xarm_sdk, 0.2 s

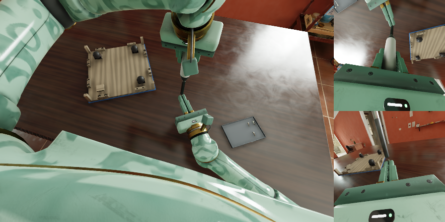R 421 44 853, 82 58 0, 58 -82 0, 3. L 433 50 1036, 32 0 -95, 0 100 0, 30. Base. Camera 138 18 1321, 42 13 -90, 29 -96 0
right.set_servo_cartesian([420.8, 44.1, 853.4, 148.5, -89.9, 66.9])
right.set_gripper_position(20)
left.set_servo_cartesian([432.8, 49.6, 1035.7, -180.0, 18.5, 180.0])
left.set_gripper_position(229)
base.move(0.0, 0.0, 0.0)

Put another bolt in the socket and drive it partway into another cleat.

right.set_servo_cartesian([420.6, 44.0, 853.5, 121.9, -89.9, 93.4])
right.set_gripper_position(42)
left.set_servo_cartesian([432.4, 49.3, 1028.2, -179.9, 18.4, 179.9])
left.set_gripper_position(0)
